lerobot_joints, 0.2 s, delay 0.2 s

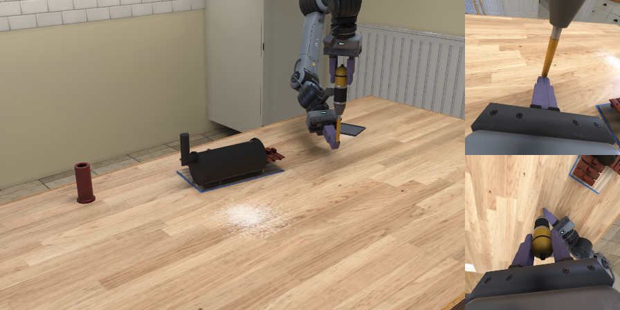R joints 82 6 -116 73 -57 4 43, 481 0 267, -5 11 -99, -89 -45 0, 35. L joints 20 6 -92 39 40 -5 -123, 468 5 68, 82 -37 -43, -41 -91 -1, 0. Torso joints 666. Base. Camera 1435 -1183 647, -71 59 -38, 64 77 -1
{"right_j1.pos": 81.5, "right_j2.pos": 5.8, "right_j3.pos": -115.9, "right_j4.pos": 73.4, "right_j5.pos": -57.4, "right_j6.pos": 4.0, "right_j7.pos": 42.9, "right_grip.pos": 38, "left_j1.pos": 19.8, "left_j2.pos": 5.7, "left_j3.pos": -92.1, "left_j4.pos": 39.4, "left_j5.pos": 40.2, "left_j6.pos": -5.0, "left_j7.pos": -122.7, "left_grip.pos": 0, "t1.pos": 665.9, "forward.pos": 0.0, "left.pos": 0.0, "turn_left.pos": 0.0}

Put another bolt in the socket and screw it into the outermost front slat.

{"right_j1.pos": 80.4, "right_j2.pos": 7.0, "right_j3.pos": -113.5, "right_j4.pos": 74.5, "right_j5.pos": -58.5, "right_j6.pos": 0.8, "right_j7.pos": 54.6, "right_grip.pos": 0, "left_j1.pos": 19.7, "left_j2.pos": 5.8, "left_j3.pos": -91.8, "left_j4.pos": 39.6, "left_j5.pos": 40.4, "left_j6.pos": -4.8, "left_j7.pos": -123.0, "left_grip.pos": 0, "t1.pos": 665.4, "forward.pos": 0.0, "left.pos": 0.1, "turn_left.pos": 0.0}
